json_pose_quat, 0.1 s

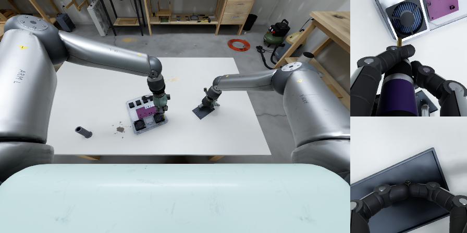R 631 -230 4, 22 0 -98, 29 -96 6, 0, tips 0 -9 129, 23 103 129, 0 6 131, -23 103 129. L 524 74 148, 8 -4 -100, 100 -1 8, 24, tips 0 9 144, 23 -1 147, 0 -33 146, -23 10 140. Base. Head 0 60. Camera 121 0 746, 50 0 -87, 0 -100 0
{"right": {"position": [0.631, -0.230, 0.004], "rotation": [0.016, 0.983, 0.149, 0.109], "gripper": 0.000, "thumb": [0.000, -0.009, 0.129], "index": [0.023, 0.103, 0.129], "middle": [0.000, 0.006, 0.131], "ring": [-0.023, 0.103, 0.129]}, "left": {"position": [0.524, 0.074, 0.148], "rotation": [0.039, 0.710, 0.703, 0.014], "gripper": 0.024, "thumb": [0.000, 0.009, 0.144], "index": [0.023, -0.001, 0.147], "middle": [0.000, -0.033, 0.146], "ring": [-0.023, 0.010, 0.140]}, "base": [0.000, 0.000, 0.000], "head": [-0.002, 1.049]}

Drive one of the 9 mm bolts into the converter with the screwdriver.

{"right": {"position": [0.631, -0.231, 0.004], "rotation": [0.016, 0.983, 0.149, 0.108], "thumb": [0.000, -0.006, 0.126], "index": [0.023, 0.098, 0.133], "middle": [0.000, -0.002, 0.126], "ring": [-0.023, 0.097, 0.134]}, "left": {"position": [0.523, 0.075, 0.144], "rotation": [0.038, 0.710, 0.703, 0.013], "gripper": 0.009, "thumb": [0.000, -0.010, 0.134], "index": [0.023, -0.001, 0.146], "middle": [0.000, -0.006, 0.138], "ring": [-0.023, 0.011, 0.139]}}
